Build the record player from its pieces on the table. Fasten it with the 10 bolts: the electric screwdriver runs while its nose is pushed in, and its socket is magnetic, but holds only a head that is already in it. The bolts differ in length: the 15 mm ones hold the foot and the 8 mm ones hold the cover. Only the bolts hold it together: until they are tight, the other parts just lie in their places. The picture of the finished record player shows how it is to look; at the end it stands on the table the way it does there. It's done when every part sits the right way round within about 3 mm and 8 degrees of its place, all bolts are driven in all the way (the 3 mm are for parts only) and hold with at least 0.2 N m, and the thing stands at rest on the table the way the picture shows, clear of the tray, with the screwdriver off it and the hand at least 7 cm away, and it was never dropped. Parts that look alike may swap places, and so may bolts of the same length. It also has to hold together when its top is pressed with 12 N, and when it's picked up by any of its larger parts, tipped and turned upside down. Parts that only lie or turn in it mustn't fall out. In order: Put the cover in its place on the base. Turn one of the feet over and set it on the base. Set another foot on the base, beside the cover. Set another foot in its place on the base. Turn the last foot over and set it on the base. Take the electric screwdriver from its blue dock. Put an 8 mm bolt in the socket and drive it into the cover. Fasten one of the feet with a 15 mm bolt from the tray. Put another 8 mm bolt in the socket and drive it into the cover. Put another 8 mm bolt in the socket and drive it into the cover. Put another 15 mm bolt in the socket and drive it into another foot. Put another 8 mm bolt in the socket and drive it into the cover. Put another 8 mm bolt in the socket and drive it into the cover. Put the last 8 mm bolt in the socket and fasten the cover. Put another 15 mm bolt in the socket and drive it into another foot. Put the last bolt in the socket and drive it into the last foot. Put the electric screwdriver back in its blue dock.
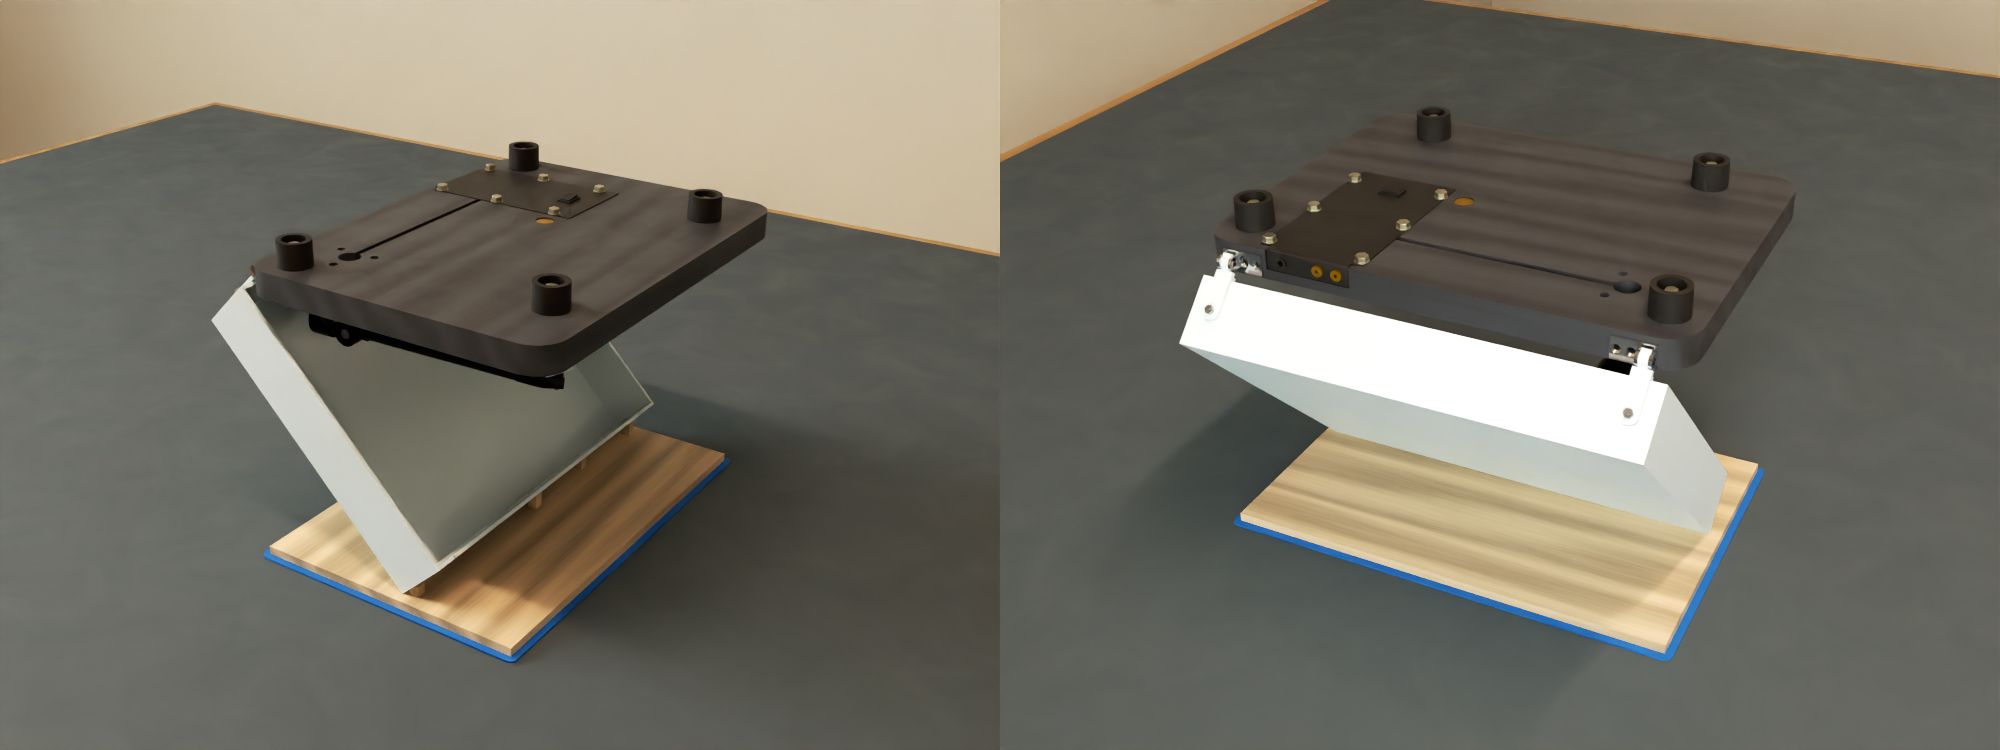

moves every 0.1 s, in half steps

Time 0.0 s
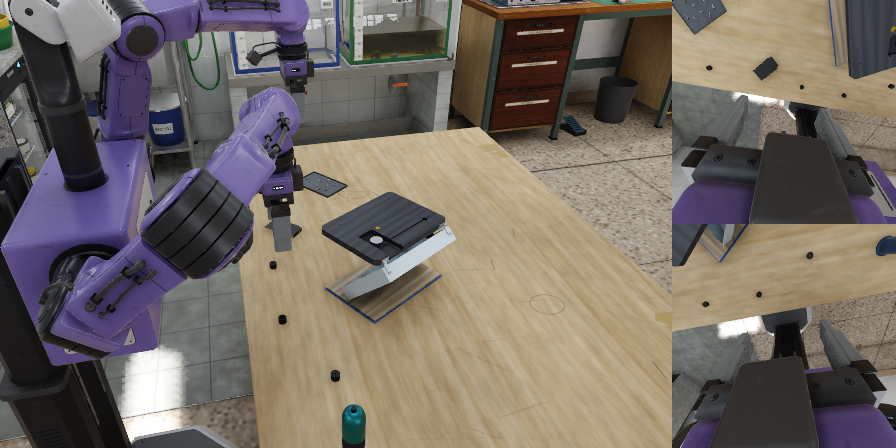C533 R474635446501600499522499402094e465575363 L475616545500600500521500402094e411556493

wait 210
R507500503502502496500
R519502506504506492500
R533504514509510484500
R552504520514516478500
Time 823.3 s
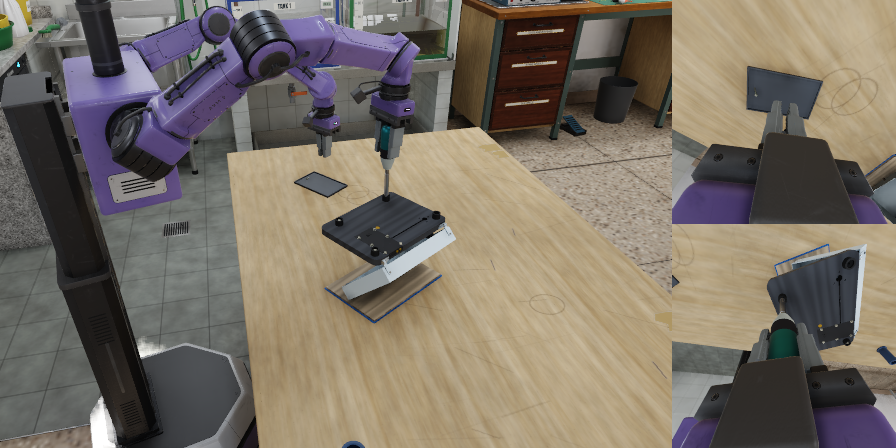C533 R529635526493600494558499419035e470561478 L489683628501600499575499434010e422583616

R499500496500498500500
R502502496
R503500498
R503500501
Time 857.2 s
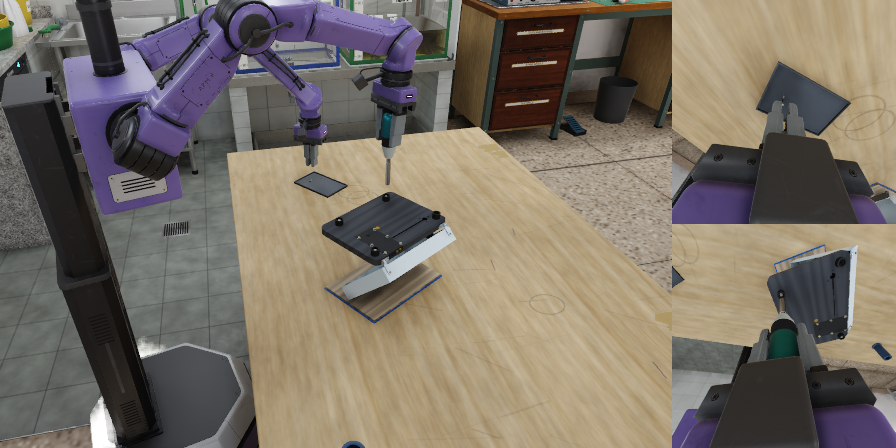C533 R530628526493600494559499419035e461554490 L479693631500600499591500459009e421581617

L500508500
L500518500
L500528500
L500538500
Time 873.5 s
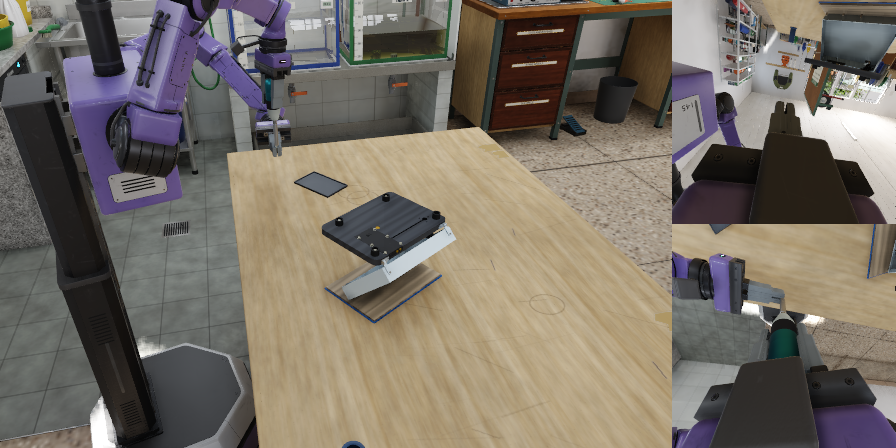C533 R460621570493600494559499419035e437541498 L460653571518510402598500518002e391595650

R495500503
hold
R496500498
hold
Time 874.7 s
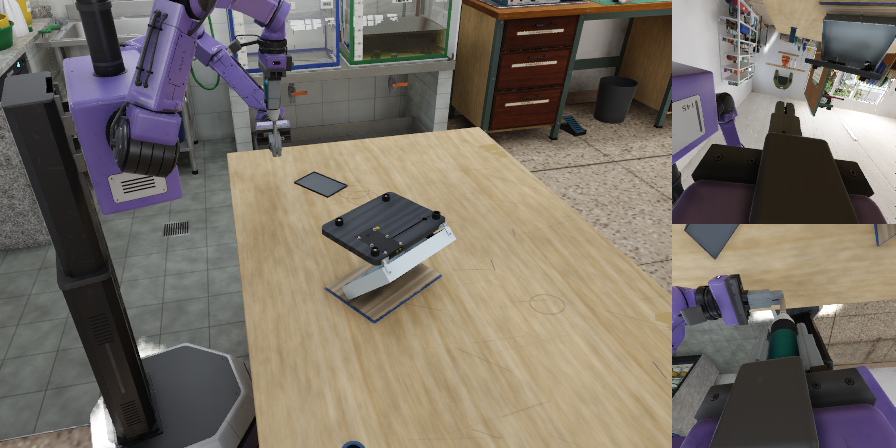C533 R459622570492600496529499404035e436541498 L459653571518510402598500518002e391595650

R498500501
R498502501500518500500
hold
hold
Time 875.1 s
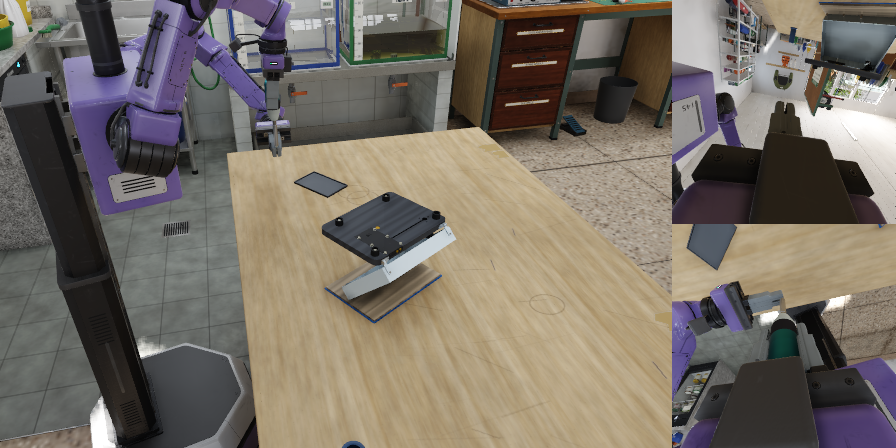C533 R459622571492600497518499402035e436541497 L459653571518510402598500518002e391595650

hold
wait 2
R499500498500508500500
R500502500500524500500
R498502501500540500500e498496497
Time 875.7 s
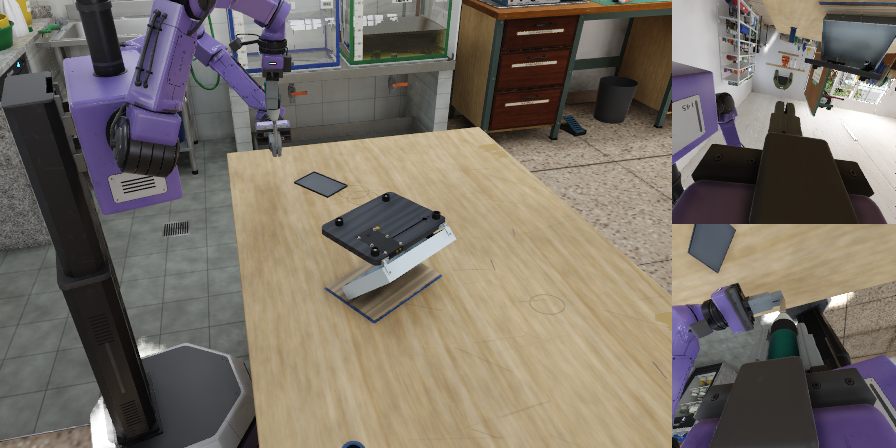C533 R459622571492600498512499401035e436541497 L460653571518510402598500518002e391595650

R498502501500550500500e503498493
R498502501501554502500
R500502500501556502500e495496493
R500500500501546502500
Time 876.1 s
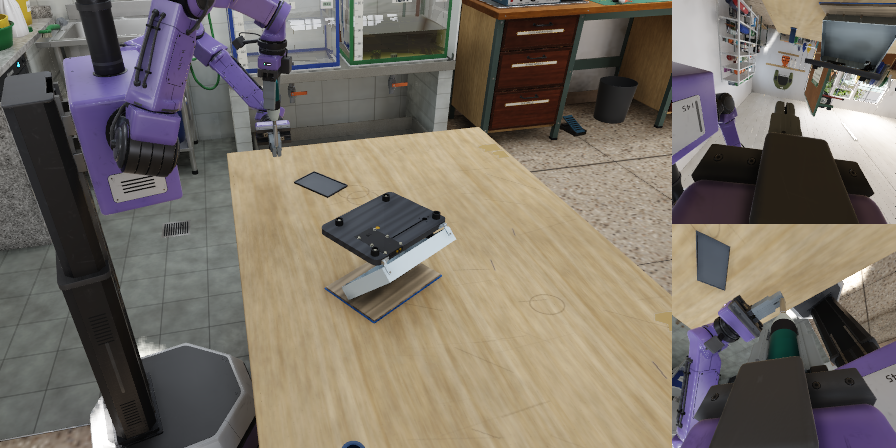C533 R459622571491600500484499401035e435540497 L459653571518510402598500518002e391595650

R500500500e499498496
R500500500500514500500
hold
hold
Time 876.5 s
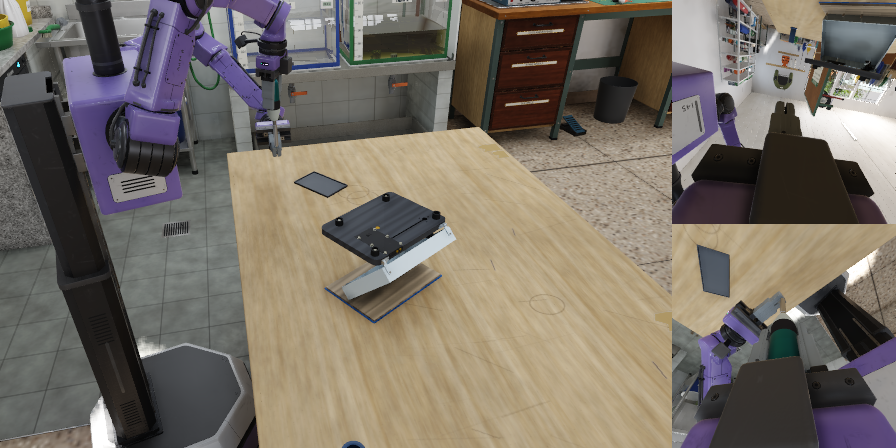C533 R459622571491600501475499403035e435540496 L460653571518510402598500518002e391595650

hold
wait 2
R497500499500512500500
R497500499500528500500e504500495
R498502501500542500500
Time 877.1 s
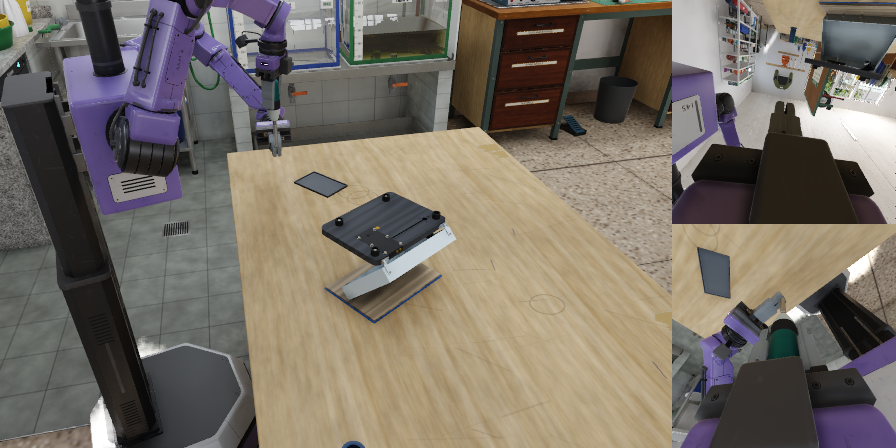C533 R459622571491600502471499404035e435540496 L460653571518510402598500518002e391595650

R500502500500550500500e504498492
R500502500500554500500e506500491
R501500502500556500500
R500500500500544500500
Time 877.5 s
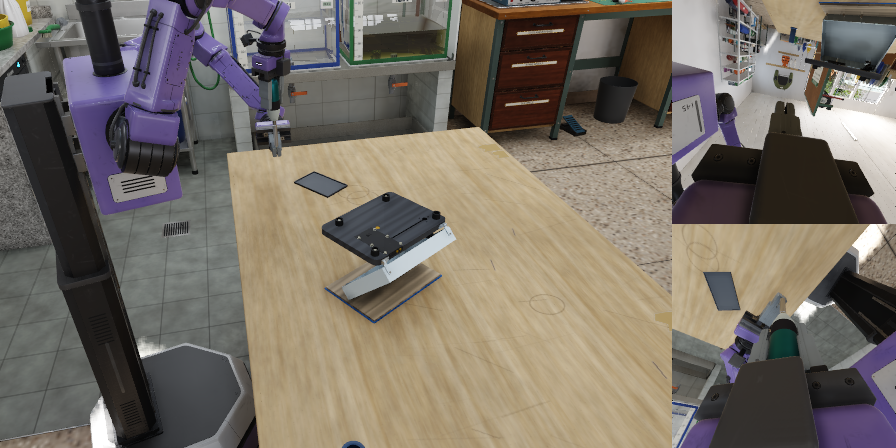C533 R459622571492600504446499416035e435539495 L459653571518510402598500518002e391595650

R500500500
hold
hold
R500500500500502500500
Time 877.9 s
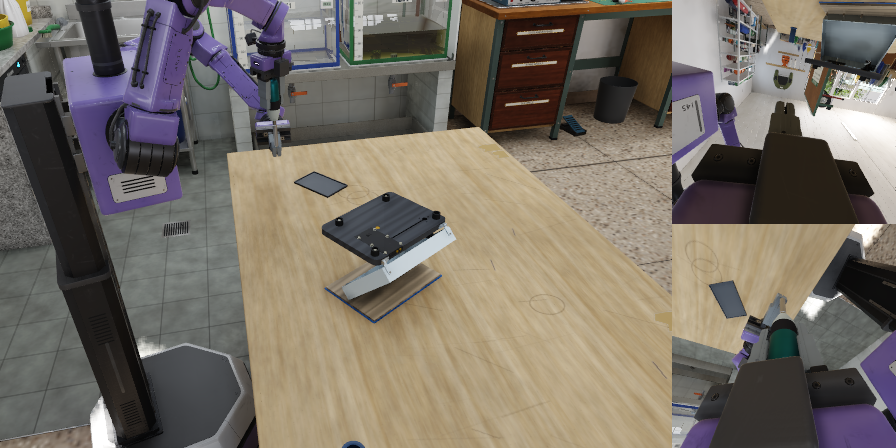C533 R459622572493600505437499423035e434539495 L459653571518510402598500518002e391595650

hold
hold
hold
hold
R499500498500512500500e509500496
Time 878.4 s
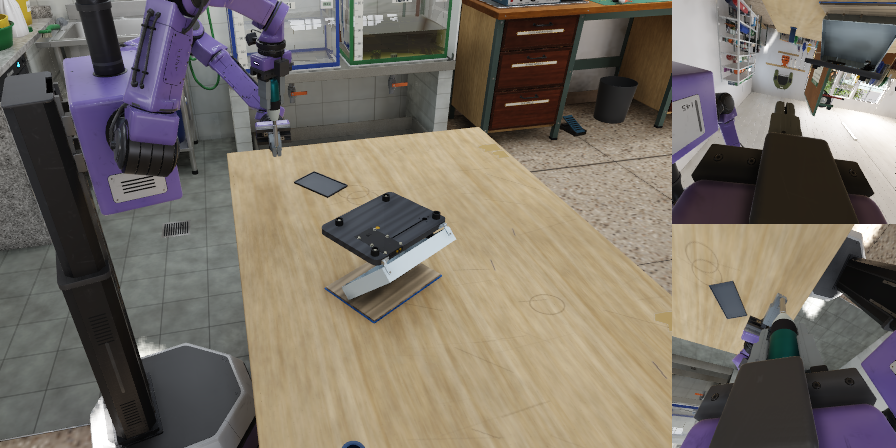C533 R459622572493600505436499423035e434539495 L460653571518510402598500518002e391595650

R500500500500528500500e510500493
R500500500501542502500
R500500500501550502500
R500500500501554502500
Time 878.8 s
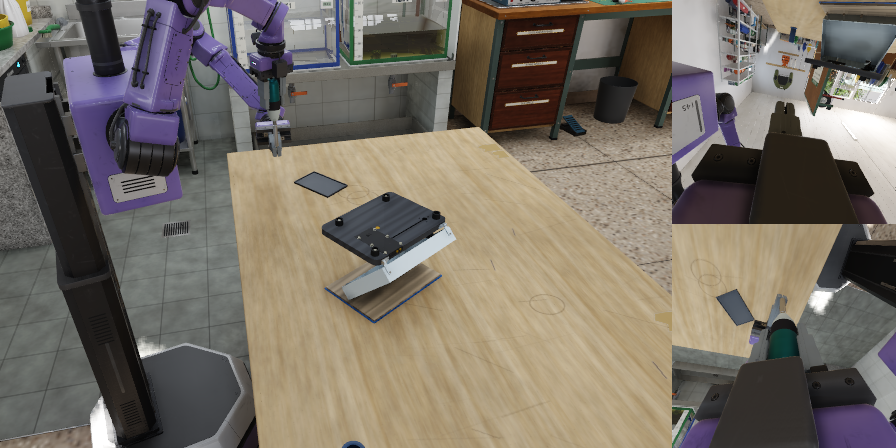C533 R460622572494600506422499438035e434539494 L460653571518510402598500518002e391595650

R500500500500554500500
R498498501500544500500
hold
hold
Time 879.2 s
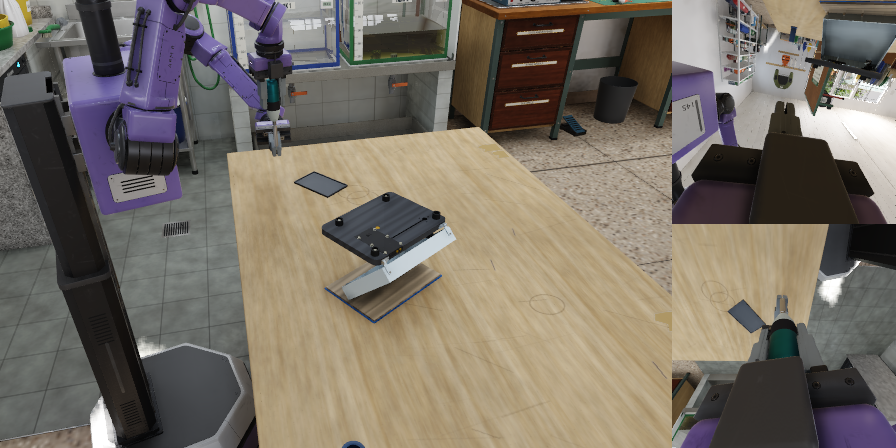C533 R460622572496600507410499456035e429538496 L459652571518510402598500518002e391595650

hold
hold
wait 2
L500500500500500500514
L500500500500500500509
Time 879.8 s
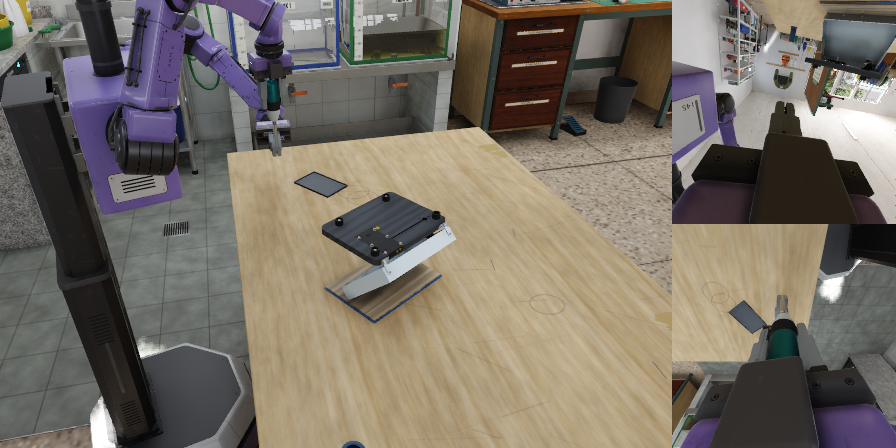C533 R460622572496600508410499457035e429538496 L459652571518510402598500518009e391595650

hold
hold
hold
R500490500
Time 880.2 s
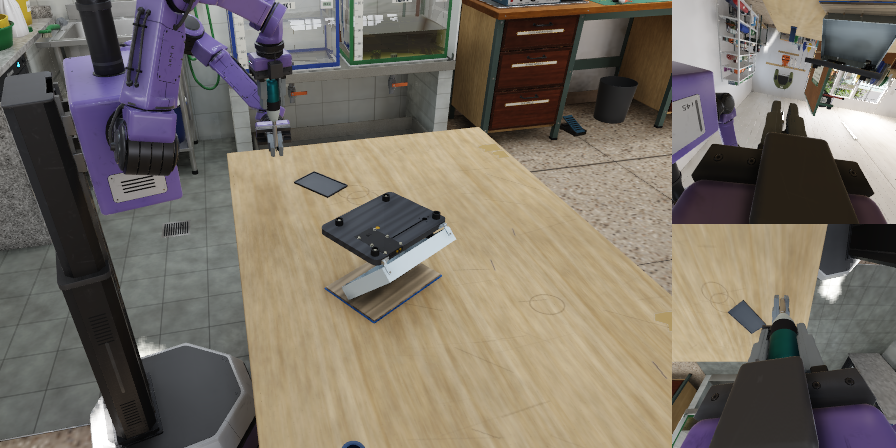C533 R459622572495600508410499457035e429538496 L460652571518510402598500518011e391595650

R500482500
R500472500
R500468500
R500472500
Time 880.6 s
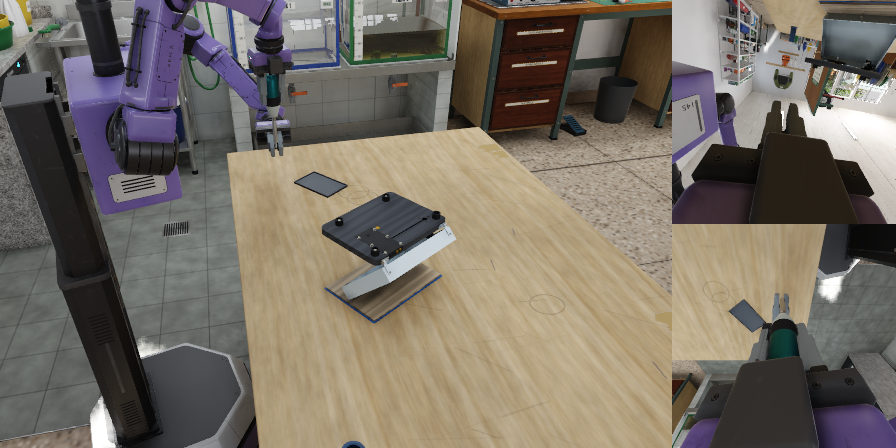C533 R460619572495600508410499457035e429538495 L460652571518510402598500518011e391595650

hold
hold
hold
hold
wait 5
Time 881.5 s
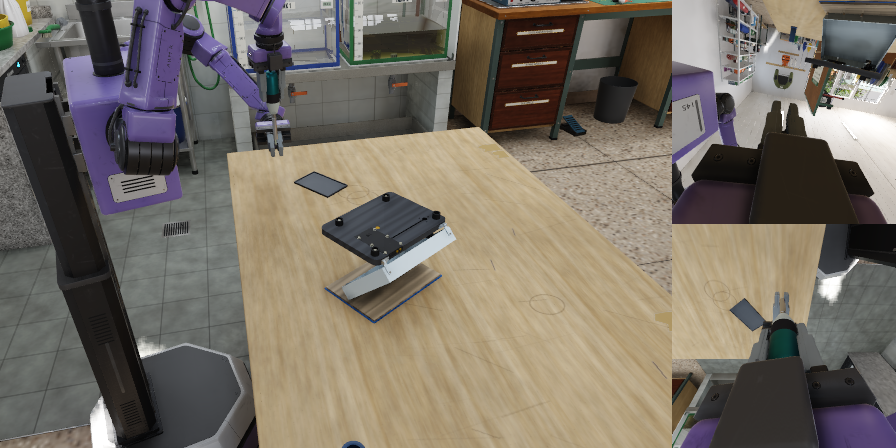C533 R460617572495600508410499457035e428537495 L460652571518510402598500518011e391595650

hold
hold
hold
hold
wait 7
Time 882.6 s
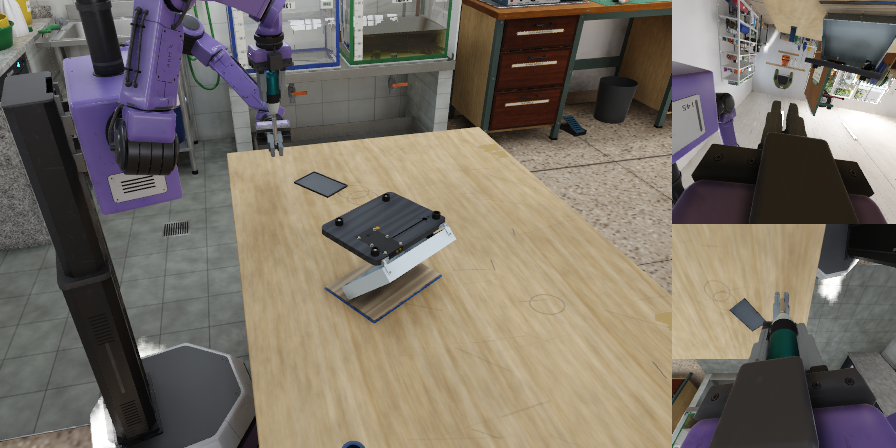C533 R460617572495600508410499457035e428537495 L460652571518510402598500518011e391595650

hold
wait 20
R502496496 L498500501
R509496492500496500500 L497502507
R521494481500490500500 L496506515
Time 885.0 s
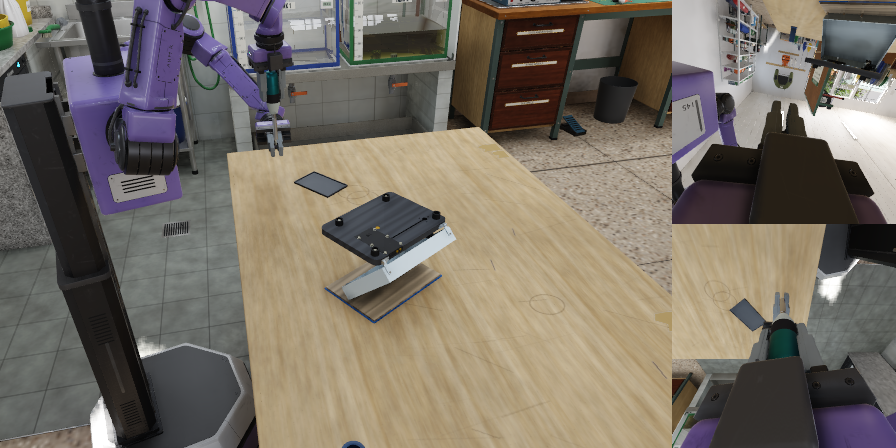C533 R460617572495600508410499457035e429537494 L459653572518510402598500518011e391595650

R540496463499478498500 L493510529503500498500
R564498444499466498500 L489512544511500495500
R585500425498454497500e560506447 L482510556521502488500
R600502412498448497500 L475506566534506479500
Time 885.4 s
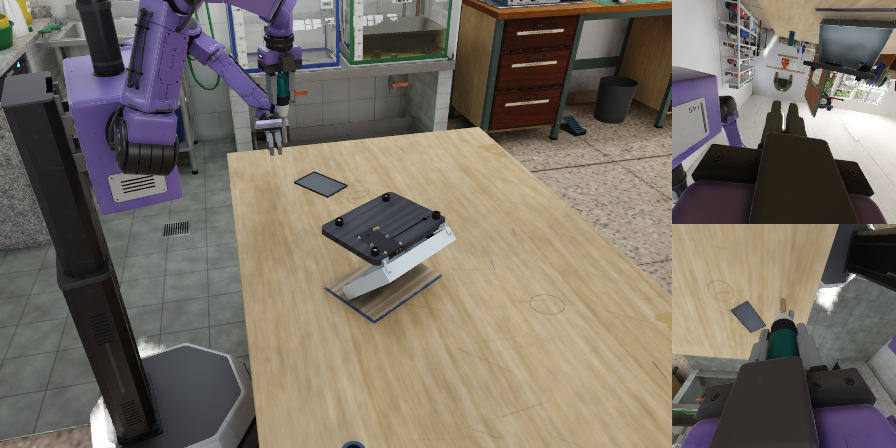C533 R468617565495600507417500444035e434537489 L458654577518513403598497518011e388594651

R607504405496442498500 L467500569549510472500
R611506403496442498500 L460494573560516467500
R614508401496440498500e575530432 L455490576567520464500
R615508400499440498500 L455488579571524462500
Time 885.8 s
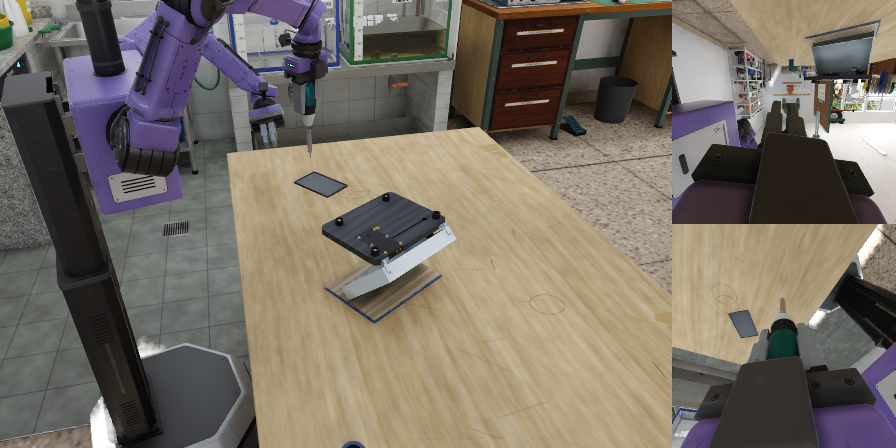C533 R484618551495600503438499422035e445540480 L452654588516536408597478508011e379585652

R617508398499440498500 L453486580573530462500
R617506398499438498500 L456486581573534465500
R617506398499438498500 L454484582572538468500
R615504400497438499500e558550446 L454484585572542470500
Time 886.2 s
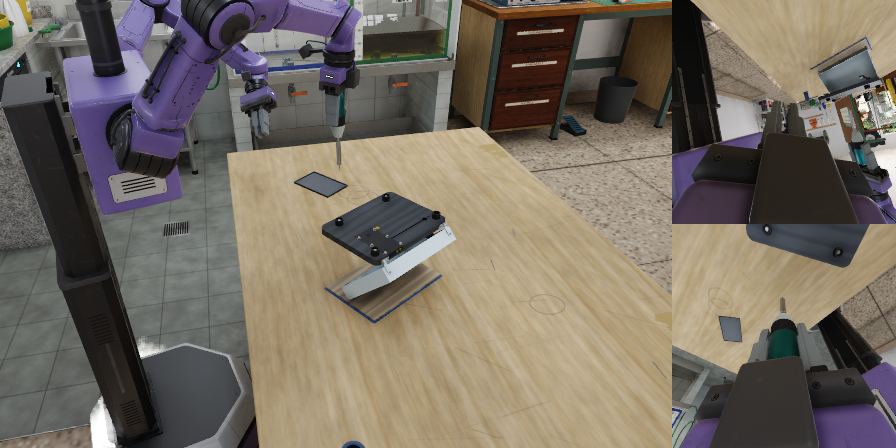C533 R502619536494600502466500406035e455546469 L446652600513565425590461482011e370572649

R615506400497440499500 L452484586571544473500
R615506400497440499500 L452482586572548478500
R617506398500440500500 L452480586571550483500
R614506398500440500500 L452478586570552489500e466438453
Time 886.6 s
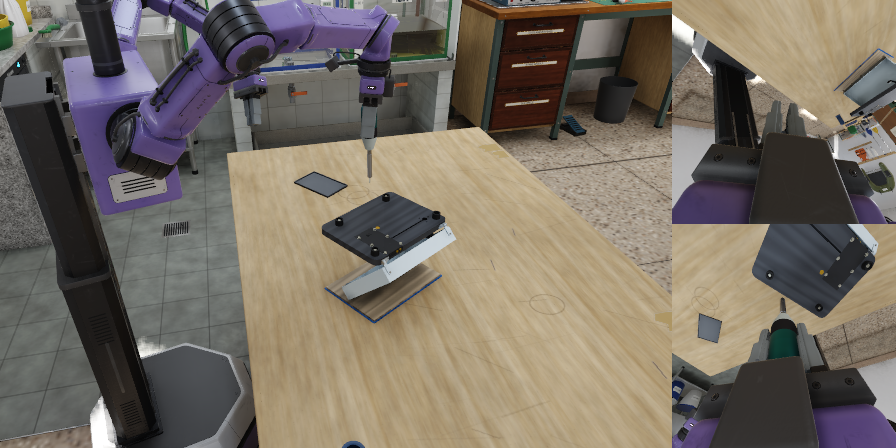C533 R519621521494600499497499400035e463554463 L438650612509586450576462448011e362561643

R614506401498438501500 L452478586569554492500
R613508403498438501500e550564492 L453478583565554497500
R614508405498438501500 L453480580560552500500e471464464
R613508406498440501500 L459482571553546503500e461504500
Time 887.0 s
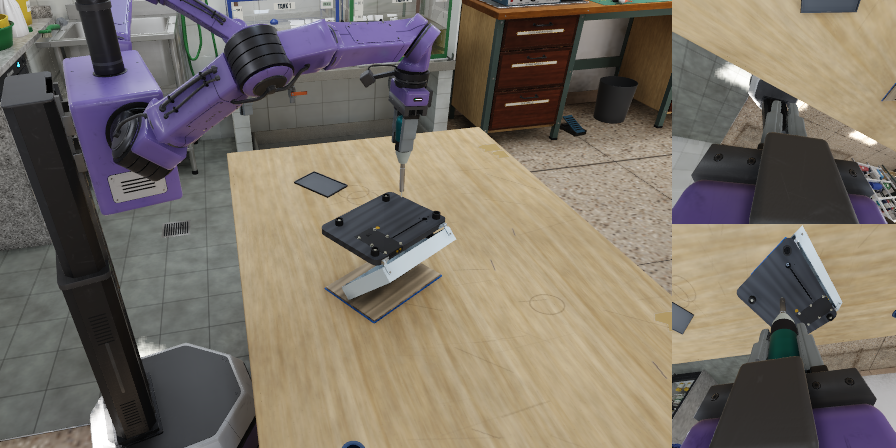C533 R537622505493600497529499404035e471564461 L432646625503598480557482420011e357554636

R606506411498446501500 L469486555541536503500e461530524
R591504424500452500500 L482490537528524502500e468538531
R569502445500462500500 L489494522
R547500463500474500500
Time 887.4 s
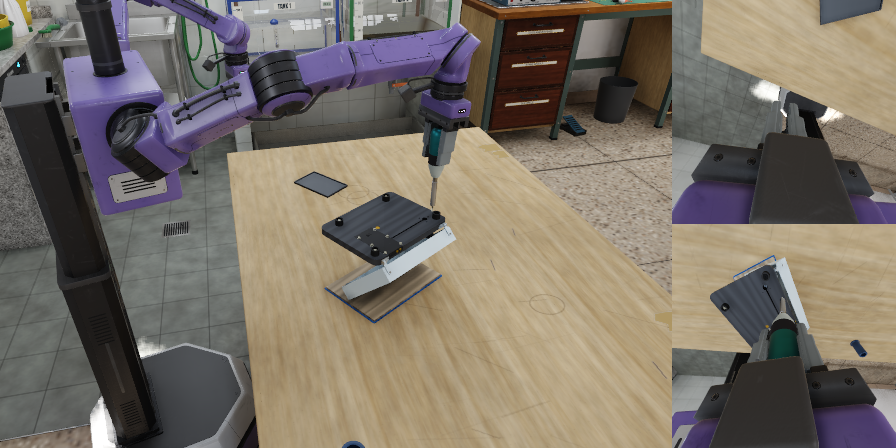C533 R552623493493600495553499415035e478574465 L428645632500600498543498410011e352558640

hold
hold
R504496499
hold
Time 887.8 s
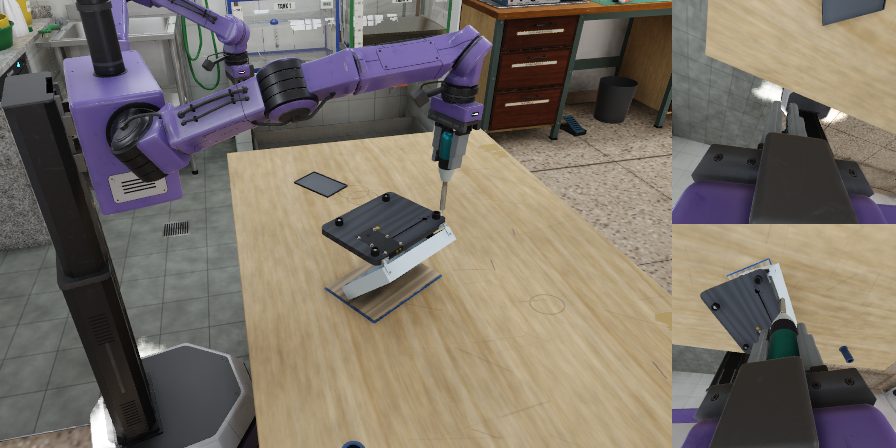C533 R556624490494600495558499419035e479577469 L428644632500600499542499409011e352558640

hold
hold
L500500500
hold
R497496502 L498500501e499506506 B500500503
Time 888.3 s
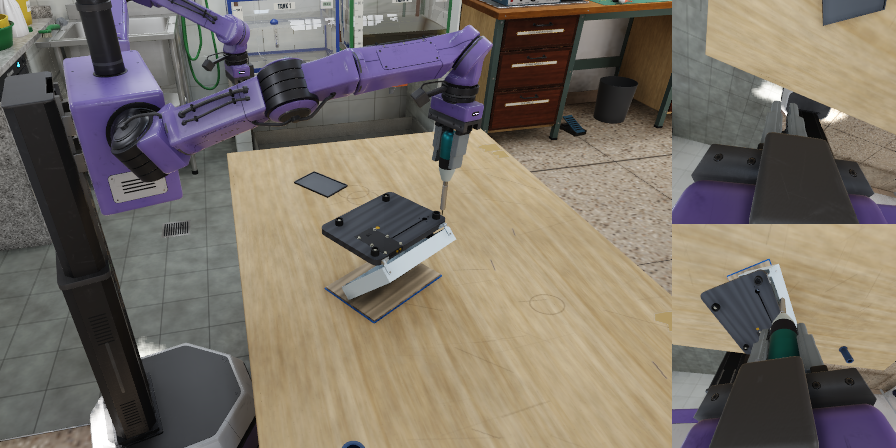C533 R556624490494600495558499419035e479577469 L428644632500600499542499409011e352558640

R500496517500496500500 L489500505500498500500e479542529 B500500515
R505496543500492500500 L473500514500494500500e446610563 B500500530
R505496572500488500500 L457500522500490500500 B500500537
R502496574499490498500 L458502524500490500500e431664566 B500500529
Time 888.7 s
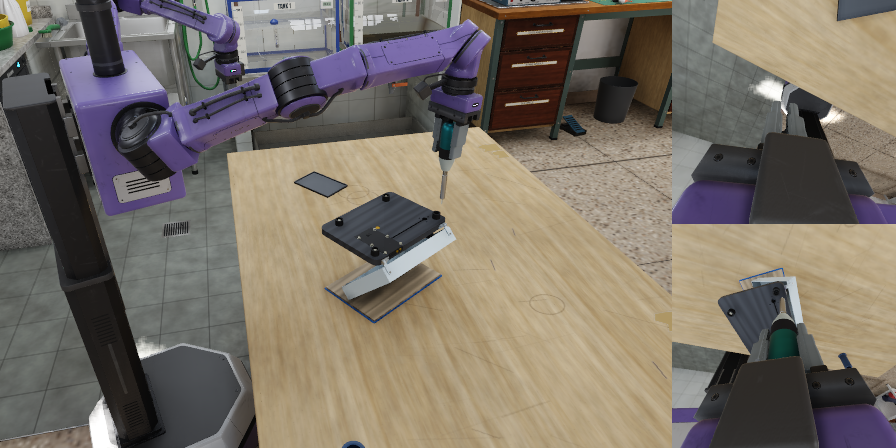C533 R558624506494600495566500424035e483579481 L418644636500600499550500413011e338570645

R498496533499496498500 L483502514502496499500e474568525
R500498471500504500500 L515500494502504499500e525462490
R503502426503510501500 L539496476503508501500e555394467
R502502421503510501500 L541494475501508502500e561390461
